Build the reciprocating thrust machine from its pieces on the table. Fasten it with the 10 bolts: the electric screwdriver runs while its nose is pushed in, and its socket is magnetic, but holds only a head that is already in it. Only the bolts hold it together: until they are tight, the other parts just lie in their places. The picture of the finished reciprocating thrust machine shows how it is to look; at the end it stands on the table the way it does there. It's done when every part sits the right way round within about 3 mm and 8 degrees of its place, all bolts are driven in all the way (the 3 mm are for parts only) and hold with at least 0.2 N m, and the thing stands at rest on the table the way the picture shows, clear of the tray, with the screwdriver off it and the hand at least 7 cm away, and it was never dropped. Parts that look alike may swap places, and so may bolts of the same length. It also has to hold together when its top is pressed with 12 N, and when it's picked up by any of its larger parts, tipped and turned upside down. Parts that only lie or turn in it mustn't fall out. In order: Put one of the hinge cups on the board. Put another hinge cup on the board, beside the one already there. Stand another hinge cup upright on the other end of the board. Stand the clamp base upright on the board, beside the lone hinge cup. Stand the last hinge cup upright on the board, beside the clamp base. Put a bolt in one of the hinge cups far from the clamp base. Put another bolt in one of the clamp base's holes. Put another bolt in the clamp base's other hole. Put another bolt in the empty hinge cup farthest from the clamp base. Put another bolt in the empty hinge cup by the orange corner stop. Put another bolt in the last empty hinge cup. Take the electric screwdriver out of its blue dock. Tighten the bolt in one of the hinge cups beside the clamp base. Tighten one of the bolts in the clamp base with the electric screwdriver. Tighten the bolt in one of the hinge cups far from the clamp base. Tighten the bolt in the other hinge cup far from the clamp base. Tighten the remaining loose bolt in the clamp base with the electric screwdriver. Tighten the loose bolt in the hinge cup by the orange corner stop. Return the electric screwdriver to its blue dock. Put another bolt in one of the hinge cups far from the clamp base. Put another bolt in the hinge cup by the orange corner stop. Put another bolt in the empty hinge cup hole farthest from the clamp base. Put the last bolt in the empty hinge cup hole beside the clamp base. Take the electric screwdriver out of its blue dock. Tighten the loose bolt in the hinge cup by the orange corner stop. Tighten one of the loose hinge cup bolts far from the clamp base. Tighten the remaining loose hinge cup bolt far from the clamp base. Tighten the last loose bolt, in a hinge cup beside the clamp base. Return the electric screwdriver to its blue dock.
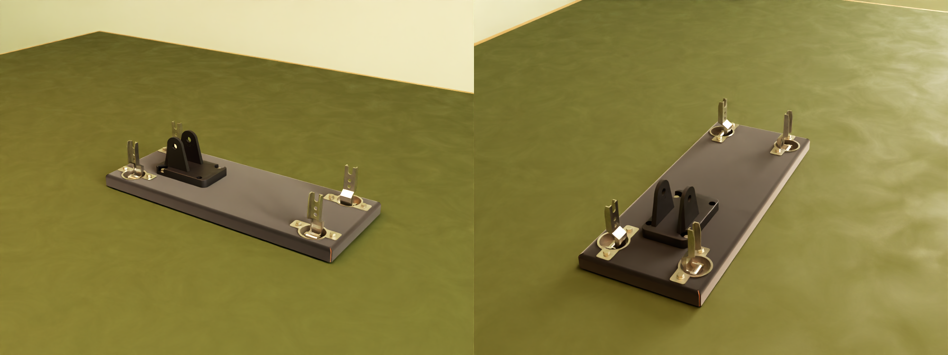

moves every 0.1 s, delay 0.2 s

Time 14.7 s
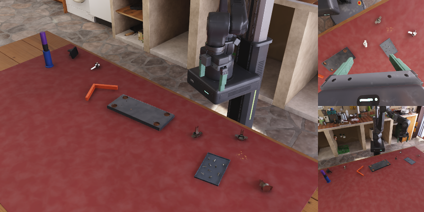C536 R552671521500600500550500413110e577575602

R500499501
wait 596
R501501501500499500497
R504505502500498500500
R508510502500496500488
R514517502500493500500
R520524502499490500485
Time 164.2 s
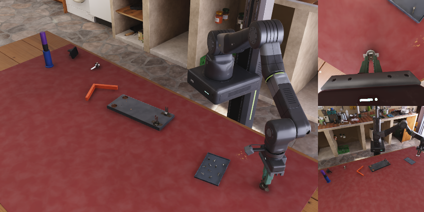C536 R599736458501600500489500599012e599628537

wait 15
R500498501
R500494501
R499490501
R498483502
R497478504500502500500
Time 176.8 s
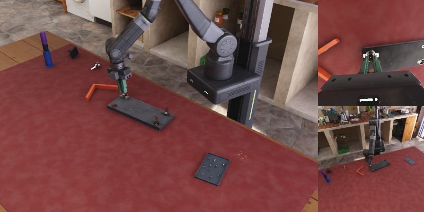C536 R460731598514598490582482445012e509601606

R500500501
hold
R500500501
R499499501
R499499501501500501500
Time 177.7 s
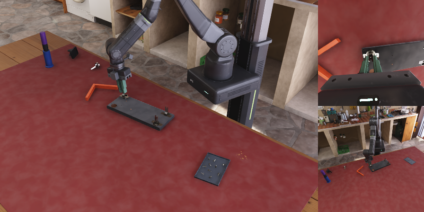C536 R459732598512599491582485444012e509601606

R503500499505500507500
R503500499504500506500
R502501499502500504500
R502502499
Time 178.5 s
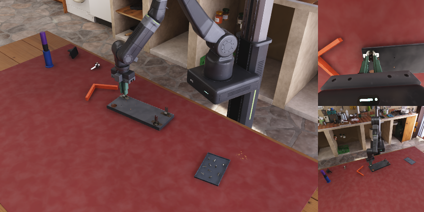C536 R460733597500600500583500444012e513599602

R502501500
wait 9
R502501499500500500514
R502501499500500500512
hold
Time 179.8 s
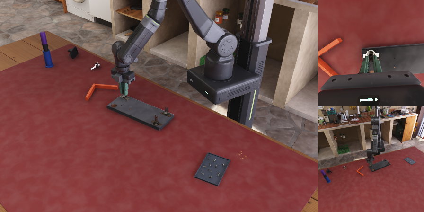C536 R460734597500600500583500444012e513599602

hold
R501501500
hold
R501497501
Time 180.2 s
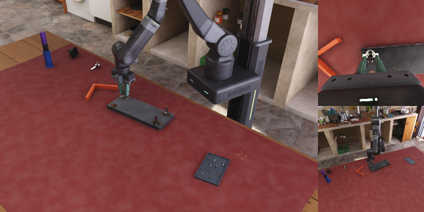C536 R460734597500600500583500444024e513599602

R501492500
R501486500
R501479500
R500477500
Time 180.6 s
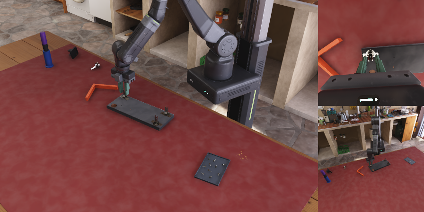C536 R460731597500600500583500444024e515597603

R500481500
R501488500
R501494500
hold
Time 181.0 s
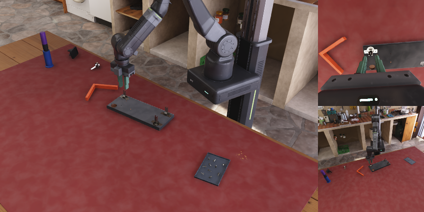C536 R460724597500600500583500444024e519594604

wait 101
R501498500
R500492500
R500484500
R501474501
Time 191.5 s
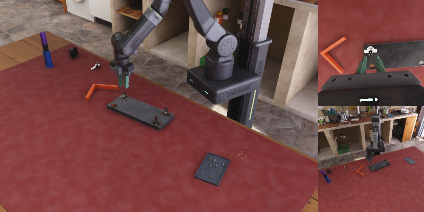C536 R460722597500600500583500444024e520593605

R502465501
R501458500
R500456500
R500458500
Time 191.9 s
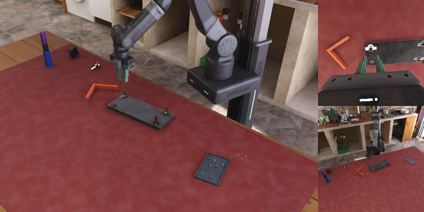C536 R460712597499600500583500444024e526588607

R501465500
R501475500
R501485500
R501492500
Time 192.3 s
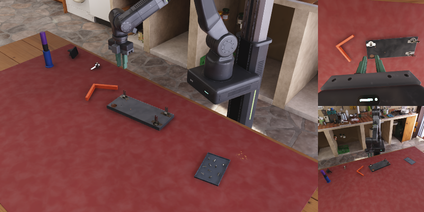C536 R460693597499600500583500444024e536582612

hold
hold
hold
hold
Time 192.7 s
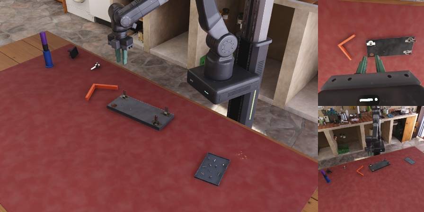C536 R460690597500600500583500444024e537582612

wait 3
B500499500
B502494500
B504488500
B506481500
B508475500
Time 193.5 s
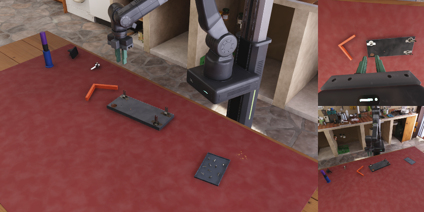C536 R459690598500600500583500444024e536582613

B510470500
R500500501 B512465500
B514459500
B516454500
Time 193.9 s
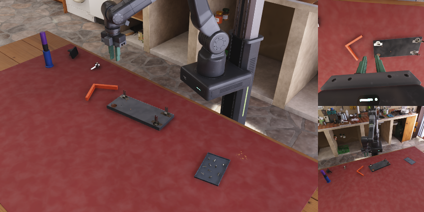C536 R450690606500600500583500444024e528582620

B517449499
B518445499
B519442500
B520439500
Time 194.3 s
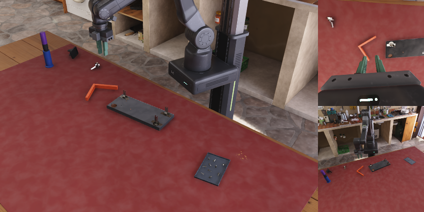C536 R433690621500600500583500444024e512582634

B521436500
B522434500
B522433500
B522433500
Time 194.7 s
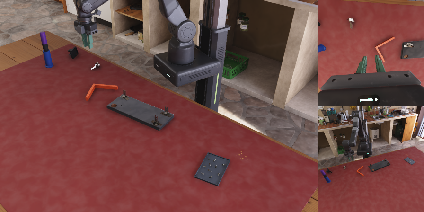C536 R412690641500600500583500444024e491582653

B523433500
B523432499
B522433499
B521435500
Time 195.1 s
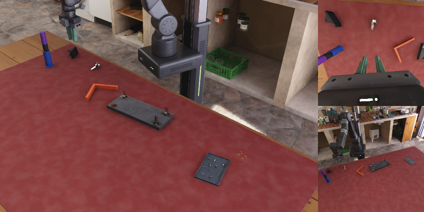C536 R388690662500600500583500444024e468582674

B521437500
B520440500
B519443500
B518447500
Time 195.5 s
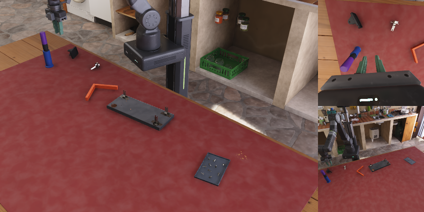C536 R365690683500600500583500444024e445582695

B516451500
B514456499
B513461499
B512466500
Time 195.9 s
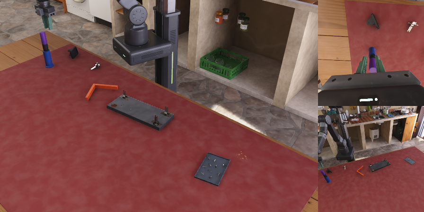C536 R347690699500600500583500444024e426582712

B510472500
B507478500
B505484500
B503490500
